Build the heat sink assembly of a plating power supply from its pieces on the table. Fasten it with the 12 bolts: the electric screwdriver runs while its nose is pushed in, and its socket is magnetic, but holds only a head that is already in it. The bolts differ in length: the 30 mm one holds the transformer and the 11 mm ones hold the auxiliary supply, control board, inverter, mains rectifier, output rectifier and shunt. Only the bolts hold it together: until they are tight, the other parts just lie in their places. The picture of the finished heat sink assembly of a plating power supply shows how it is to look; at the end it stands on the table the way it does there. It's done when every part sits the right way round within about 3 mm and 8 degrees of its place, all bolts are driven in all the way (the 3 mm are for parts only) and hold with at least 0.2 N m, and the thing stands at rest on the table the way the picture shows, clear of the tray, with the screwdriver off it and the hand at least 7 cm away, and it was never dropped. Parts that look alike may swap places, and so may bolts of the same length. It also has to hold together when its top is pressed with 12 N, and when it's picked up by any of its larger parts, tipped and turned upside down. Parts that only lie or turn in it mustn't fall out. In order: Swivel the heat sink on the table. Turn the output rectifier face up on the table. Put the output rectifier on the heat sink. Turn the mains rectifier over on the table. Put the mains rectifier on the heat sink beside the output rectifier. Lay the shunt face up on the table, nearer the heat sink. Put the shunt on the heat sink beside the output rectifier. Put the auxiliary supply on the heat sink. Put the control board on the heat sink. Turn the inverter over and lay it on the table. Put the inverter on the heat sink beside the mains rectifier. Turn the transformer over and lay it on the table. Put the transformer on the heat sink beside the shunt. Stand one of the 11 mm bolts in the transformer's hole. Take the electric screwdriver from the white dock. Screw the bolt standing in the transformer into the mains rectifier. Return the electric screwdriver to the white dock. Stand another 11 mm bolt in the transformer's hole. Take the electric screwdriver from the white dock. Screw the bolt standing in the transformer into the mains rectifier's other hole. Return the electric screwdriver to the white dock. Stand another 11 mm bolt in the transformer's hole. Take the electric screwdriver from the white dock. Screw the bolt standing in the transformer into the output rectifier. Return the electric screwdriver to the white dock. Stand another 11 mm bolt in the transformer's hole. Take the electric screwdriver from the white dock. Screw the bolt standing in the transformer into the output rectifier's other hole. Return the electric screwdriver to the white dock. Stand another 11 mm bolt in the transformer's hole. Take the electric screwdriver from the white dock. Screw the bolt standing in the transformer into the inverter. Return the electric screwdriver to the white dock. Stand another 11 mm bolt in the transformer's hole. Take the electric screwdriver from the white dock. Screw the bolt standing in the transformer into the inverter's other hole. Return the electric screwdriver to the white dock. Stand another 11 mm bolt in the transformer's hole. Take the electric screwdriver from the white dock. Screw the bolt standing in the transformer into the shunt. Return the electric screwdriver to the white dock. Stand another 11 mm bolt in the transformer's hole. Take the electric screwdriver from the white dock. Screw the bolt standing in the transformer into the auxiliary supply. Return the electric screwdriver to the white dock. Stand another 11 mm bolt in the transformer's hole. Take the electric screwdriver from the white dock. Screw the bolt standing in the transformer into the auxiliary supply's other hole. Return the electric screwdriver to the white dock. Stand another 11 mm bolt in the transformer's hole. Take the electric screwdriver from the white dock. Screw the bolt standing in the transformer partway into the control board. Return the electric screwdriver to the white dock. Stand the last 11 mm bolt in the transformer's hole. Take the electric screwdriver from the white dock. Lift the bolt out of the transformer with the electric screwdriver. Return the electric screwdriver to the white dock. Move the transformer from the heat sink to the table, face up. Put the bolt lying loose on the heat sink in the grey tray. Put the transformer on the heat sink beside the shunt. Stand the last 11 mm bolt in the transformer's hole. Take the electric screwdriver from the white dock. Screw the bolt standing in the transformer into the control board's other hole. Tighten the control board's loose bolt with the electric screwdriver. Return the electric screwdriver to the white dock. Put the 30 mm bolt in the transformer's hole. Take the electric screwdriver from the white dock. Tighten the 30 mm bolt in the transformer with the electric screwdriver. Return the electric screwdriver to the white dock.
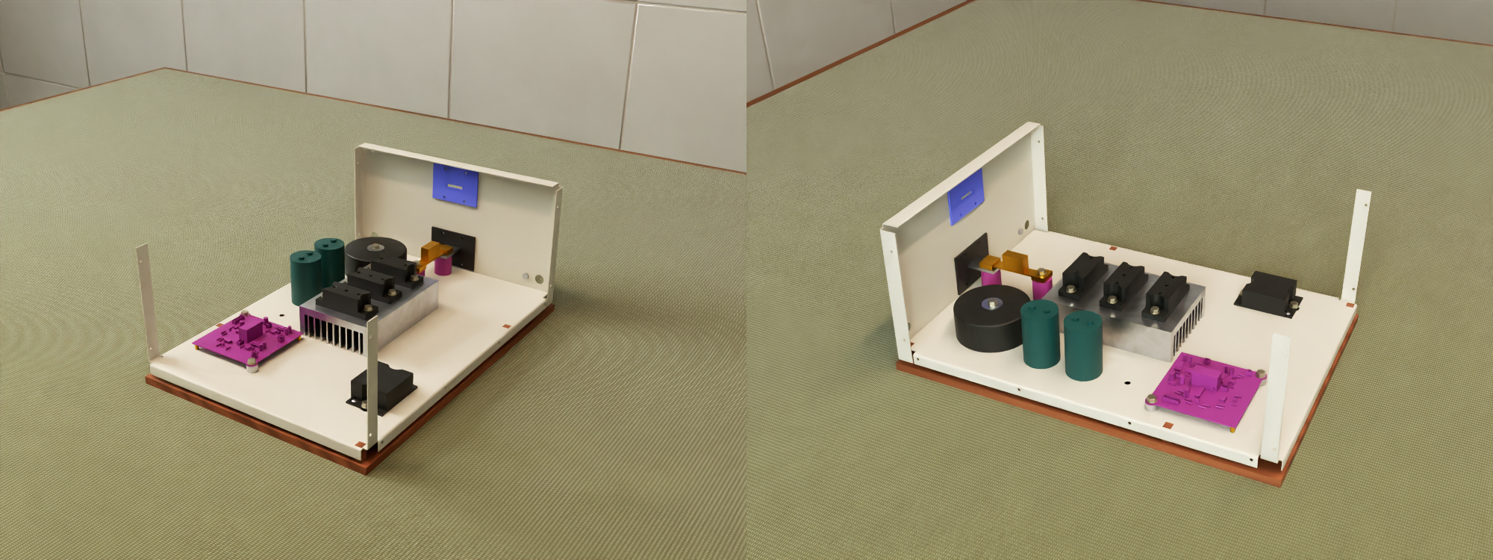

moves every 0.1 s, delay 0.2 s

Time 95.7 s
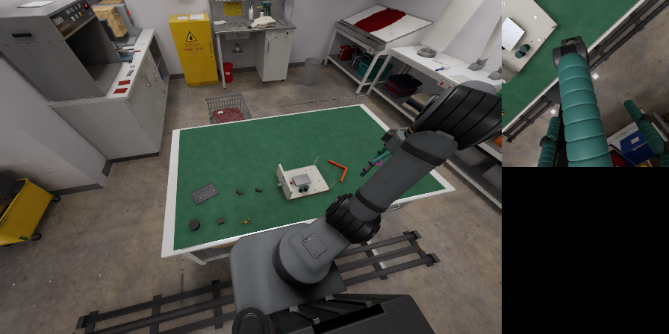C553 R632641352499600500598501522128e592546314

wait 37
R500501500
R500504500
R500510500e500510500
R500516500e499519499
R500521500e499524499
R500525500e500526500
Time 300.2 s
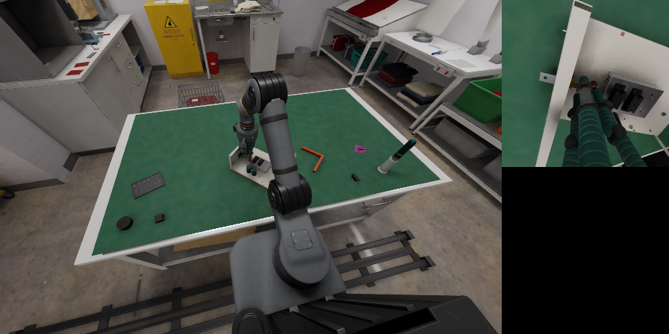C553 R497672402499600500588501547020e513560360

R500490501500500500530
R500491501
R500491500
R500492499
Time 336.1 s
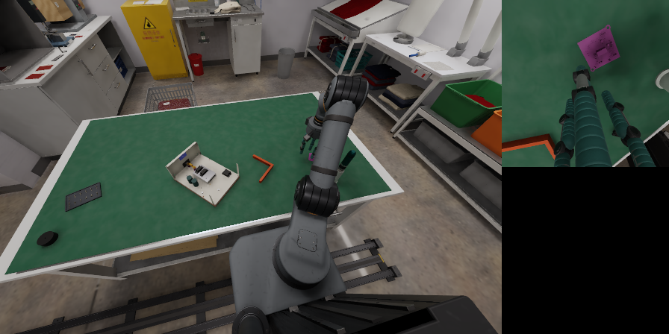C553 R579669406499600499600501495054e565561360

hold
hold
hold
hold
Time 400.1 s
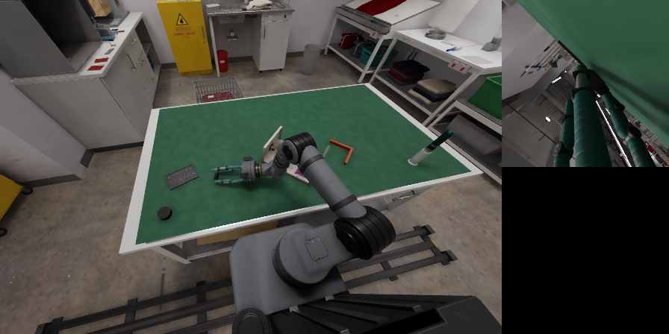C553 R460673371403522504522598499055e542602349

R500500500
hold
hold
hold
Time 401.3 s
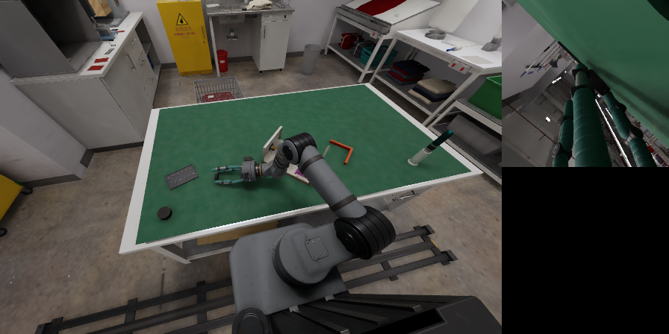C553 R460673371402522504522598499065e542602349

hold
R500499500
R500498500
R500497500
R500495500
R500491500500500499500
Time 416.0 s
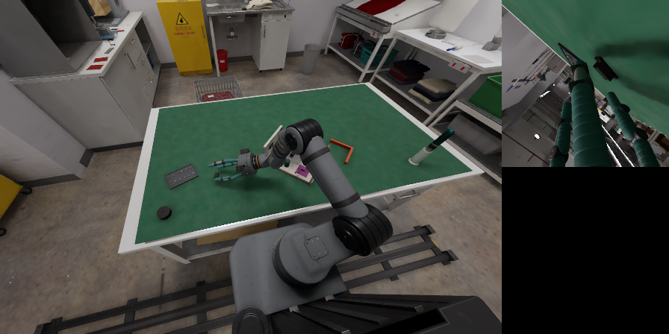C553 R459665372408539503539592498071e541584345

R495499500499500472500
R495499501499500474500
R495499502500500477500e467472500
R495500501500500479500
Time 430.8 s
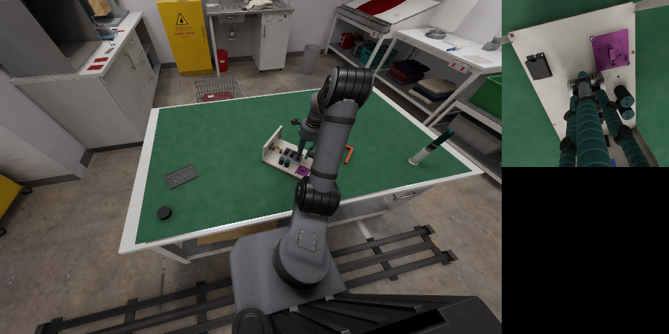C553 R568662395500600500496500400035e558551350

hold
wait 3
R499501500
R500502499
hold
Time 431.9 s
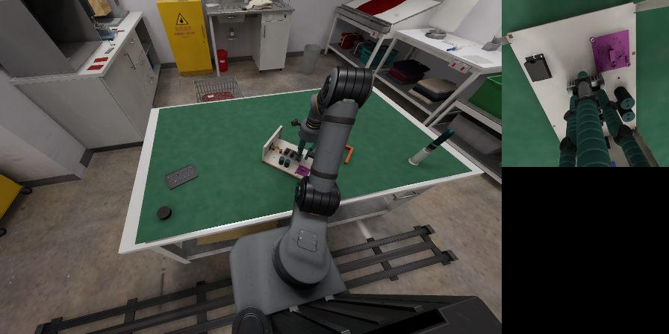C553 R568663394500600500496500400035e558552350

R500501502
R499501501
hold
R500501500
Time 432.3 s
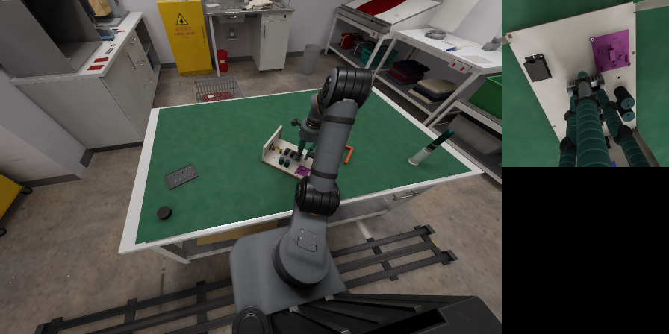C553 R568664395499600499496499400035e559552351

hold
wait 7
Re493501502
R501501500500500499519
R500501500500500499500
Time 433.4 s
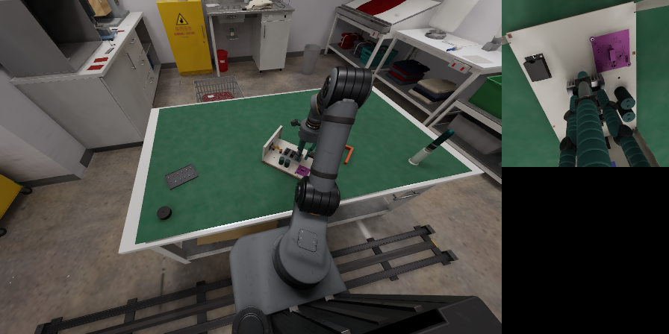C553 R568664395500600500496500400035e559552350

hold
hold
hold
hold
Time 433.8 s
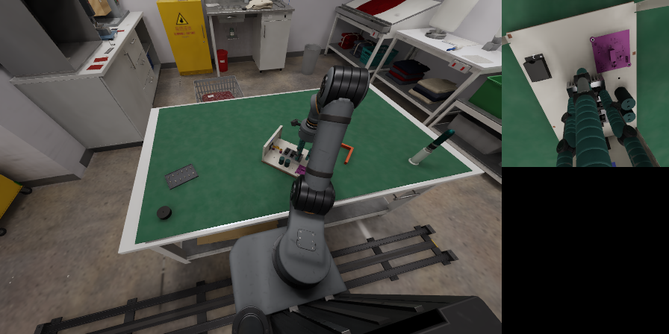C553 R568664395500600500496500400045e557552351

hold
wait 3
R500499501
R500496501
R500492500
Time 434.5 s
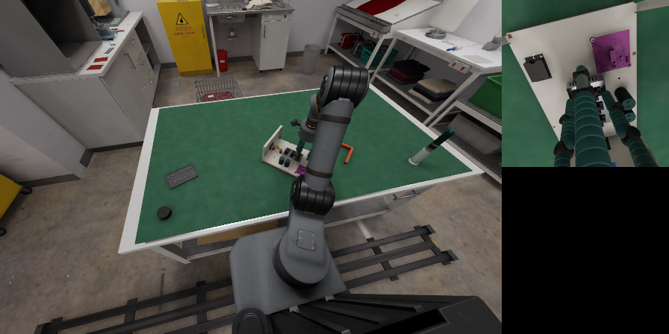C553 R568664395500600500496500400054e557552351

R500487499
R500485500
R500486500
R500490500
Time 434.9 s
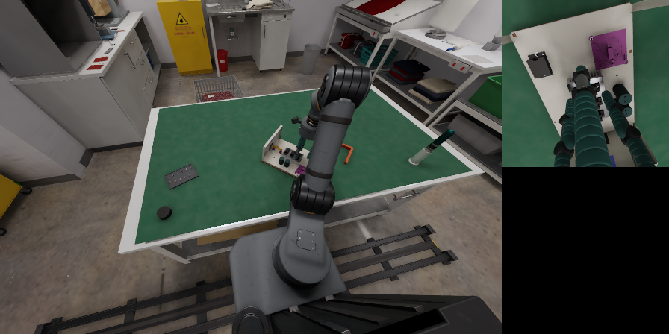C553 R568660395500600500496500400054e556550349

R500495500
hold
hold
hold
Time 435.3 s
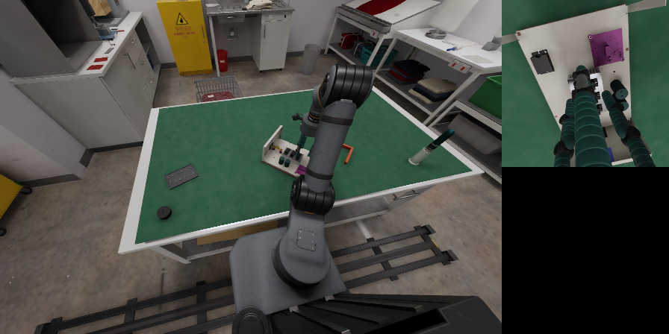C553 R568656395500600500496500400054e556549347

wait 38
R498499499500500500526
R494495497500499500500
R488488494500498500500
R479480491500496500500
R471475488500495500500
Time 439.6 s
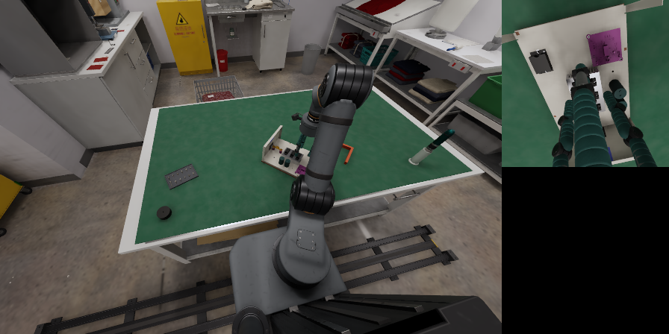C553 R567655394500600500496500400060e555548346

R466473485500495500500
R463474483499494500500
R460480483499493500500
R457487482499493500500
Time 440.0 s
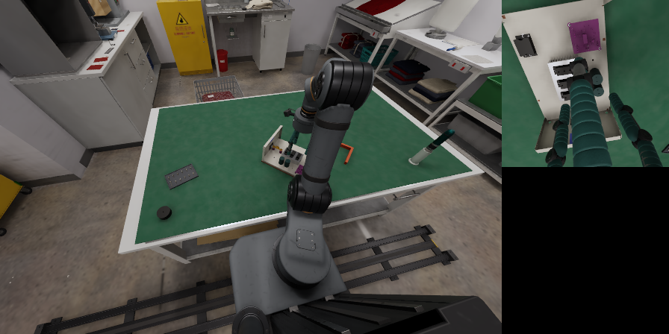C553 R555645389500600501503501400080e548543336

R455494480499493500500
R454498479499493500500
R454500479499493501500
R453500479499492501500
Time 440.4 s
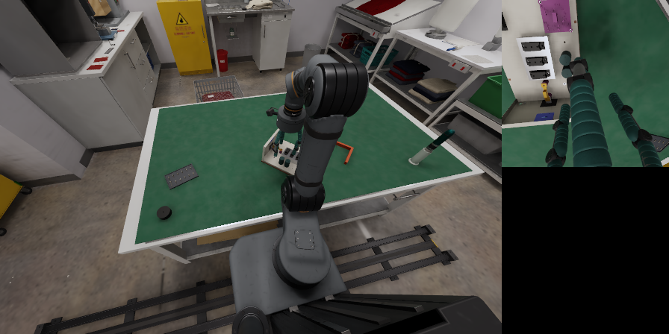C553 R536638380500600501514501401080e539540326

R453500479499492500500
R453501479499492500500e486499491
R453501479499493501500
R455500479499493501500
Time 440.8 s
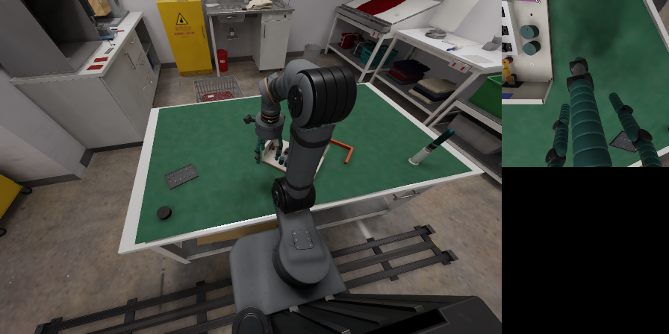C553 R516638371501600500525500403080e530539319

R454500480499492501500
R453500480500492501500
R453500480500493501500
R454500479500492500500
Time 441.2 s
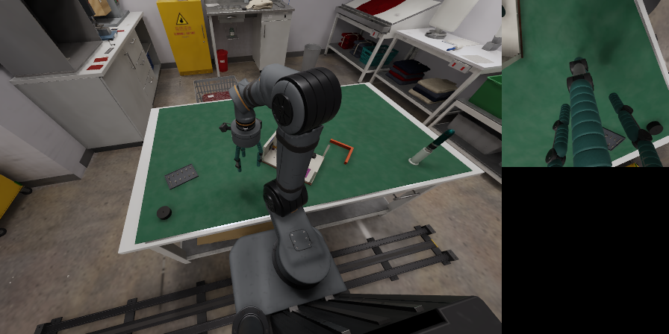C553 R496638362501600500536499407080e523539317

R454500479499492500500
R453500479499493501500
R454500479500493501500
R454500479500492501500
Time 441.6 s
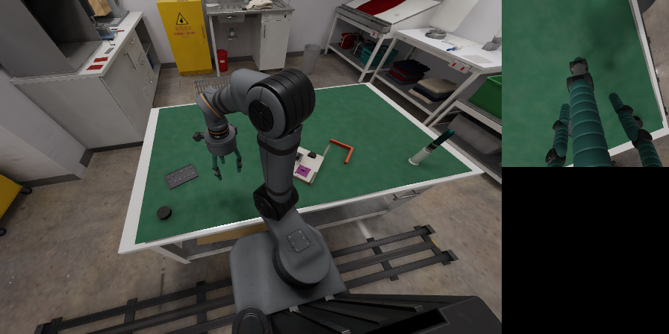C553 R475638353501600500547499412080e512540315

R453499479500492501500
R453500479500492501500
R453500480500492501500
R453500480500493501500
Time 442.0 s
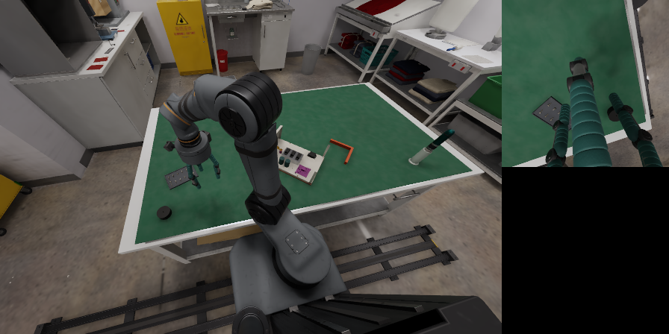C553 R455638343501600500557499418080e499541314

R454501479500493501500
R455504479500492501500
R456510481500493501500
R459517483500493501500
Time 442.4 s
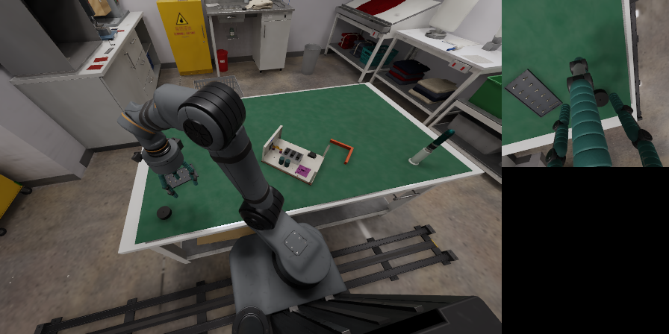C553 R434638334501600500566499425080e484544312

R462525483500494501500
R465529484500495501500
R468530486500495502500
R474526490500495502500
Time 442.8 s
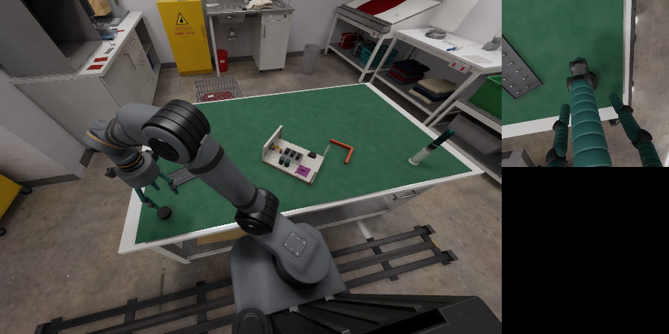C553 R416645326502600500573498432080e468551310

R483518493
R490510496500498501500
R496504500500499501500
hold
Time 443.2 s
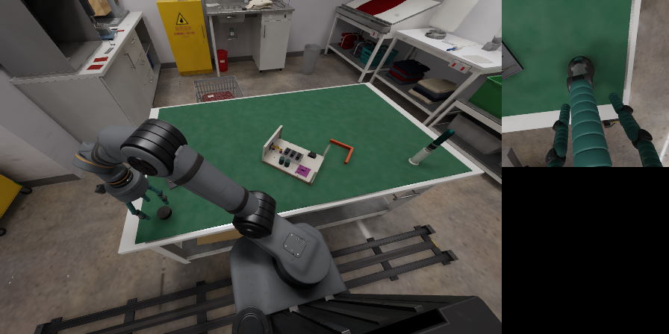C553 R405656320502600499577498437080e456559308

hold
hold
hold
hold
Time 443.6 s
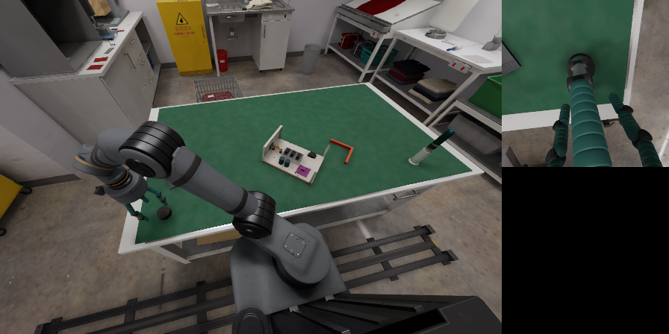C553 R404658320501600499578499437080e455560308

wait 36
R500502501500499500503
R499505503500497500503
R499510506500496500503
R499513508500495501496
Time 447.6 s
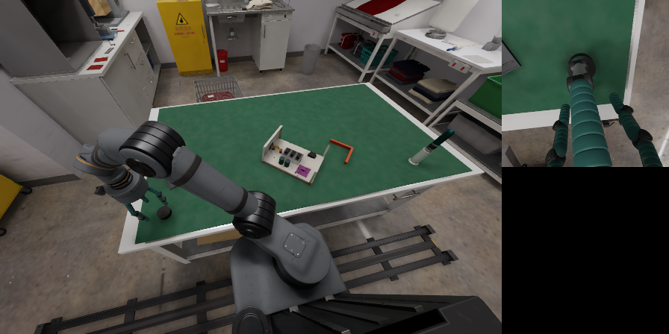C553 R404658321501600500579499438083e455560308

R499513508500494501500
R499511506500495500500
R499507505500497500500
R499503503
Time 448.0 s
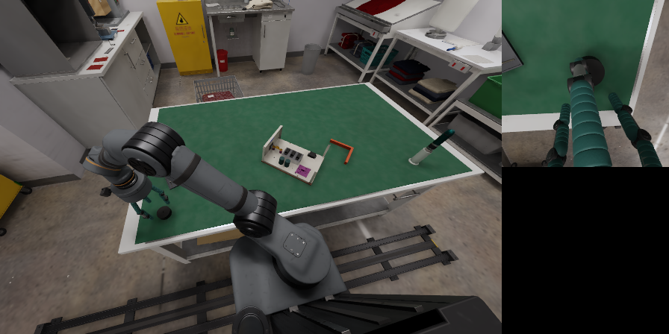C553 R403663324500600499583499445079e454562310

hold
hold
hold
hold
hold
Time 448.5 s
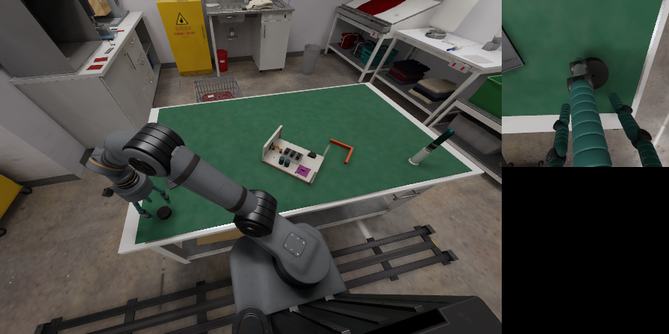C553 R403665325500600499584500446079e453564311

R500502500
R500505500
R500511500
R500515501
R500516500
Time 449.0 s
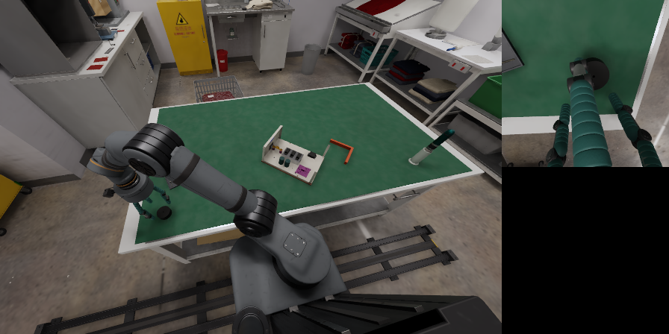C553 R403666325500600500584500446079e453564311

R500514500
R500510500
R500505500500500500477
R500503499
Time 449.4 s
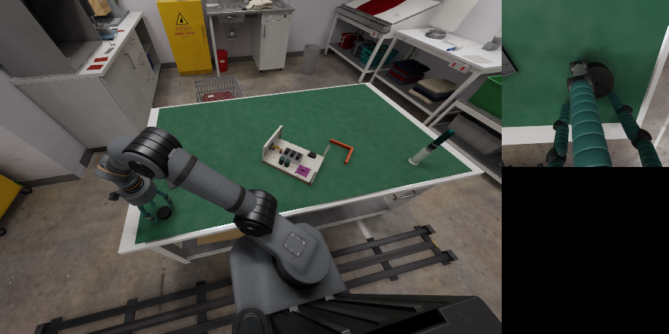C553 R403673325500600499584499446079e451567312

R499502500
hold
hold
hold
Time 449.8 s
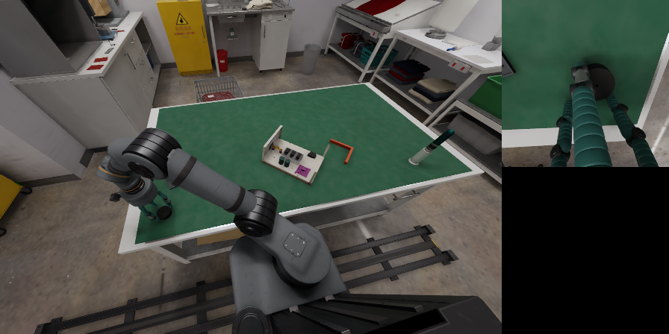C553 R403674325501600499584499446065e450568312

hold
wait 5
R499498500
R500494501
R503489502500499500500
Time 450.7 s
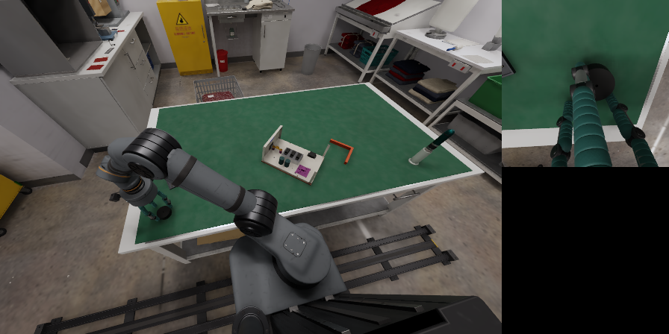C553 R403674325501600499584499446064e450568312

R507485504500498500500
R514485508500495500500
R523488514500493500500
R532493520500490501500
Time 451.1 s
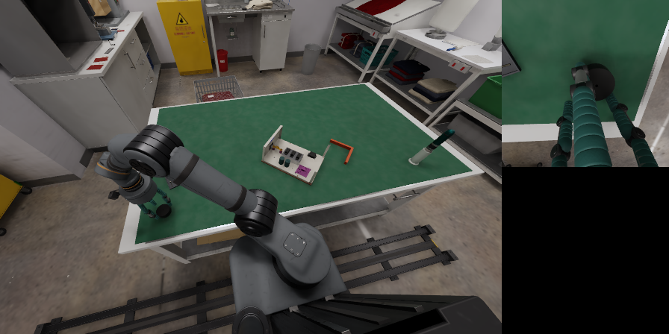C553 R404670326500600500585500447064e453565312

R538497523500488504500
R540498524500488511500
R539498522501488516500
R530498516501491515500
